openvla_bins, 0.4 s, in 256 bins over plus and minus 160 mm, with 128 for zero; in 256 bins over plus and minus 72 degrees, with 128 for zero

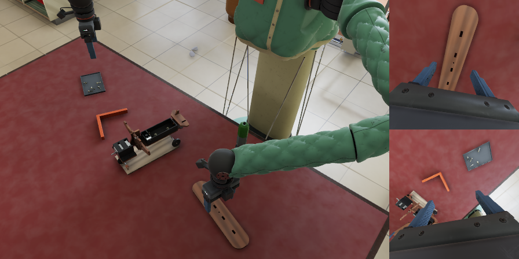R -383 -313 1291, 0 67 74, -16 -73 66, 99. L 81 236 1115, 0 66 75, 84 -41 36, 81. Camera 1057, 0 -67 -74

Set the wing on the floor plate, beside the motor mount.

128 129 128 128 128 128 229 131 136 134 128 129 129 185
